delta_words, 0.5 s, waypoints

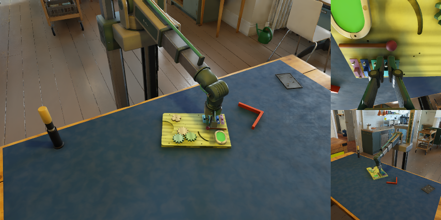R 207 835 834, 1 98 22, -100 1 2, 7. Base. Camera 872, 0 67 74, 100 0 0

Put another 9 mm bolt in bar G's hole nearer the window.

R right 1 down 2 tipleft 1 open 6
